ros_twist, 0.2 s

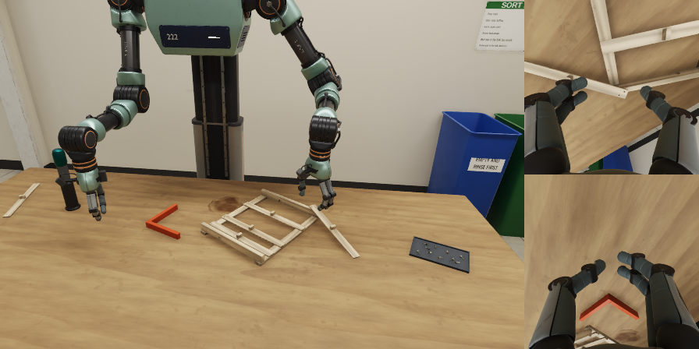R 458 -227 69, -3 1 -100, -90 -43 2, 16, tips 0 -17 145, 12 16 147, -12 16 147. L 327 408 94, -8 -4 -100, -71 -69 9, 76, tips 0 51 146, 12 -41 143, -12 -43 145. Base. Camera 1240 361 605, -90 -11 -43, -13 99 1

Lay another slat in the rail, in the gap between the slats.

right_twist: {linear: {x: 0.000, y: 0.000, z: 0.000}, angular: {x: 0.00, y: 0.00, z: 0.00}}
right_gripper: {position: 0.017}
right_thumb: {thumb_x: 0.000, thumb_y: 0.000, thumb_z: 0.000}
right_index: {index_x: 0.000, index_y: 0.000, index_z: 0.000}
right_middle: {middle_x: 0.000, middle_y: 0.000, middle_z: 0.000}
left_twist: {linear: {x: 0.079, y: 0.130, z: -0.003}, angular: {x: 0.00, y: 0.12, z: 0.38}}
left_gripper: {position: 0.060}
left_thumb: {thumb_x: 0.000, thumb_y: -0.026, thumb_z: -0.020}
left_index: {index_x: 0.000, index_y: 0.026, index_z: -0.023}
left_middle: {middle_x: 0.000, middle_y: 0.036, middle_z: -0.034}
cmd_vel: {linear: {x: 0.000, y: 0.000}, angular: {z: 0.00}}
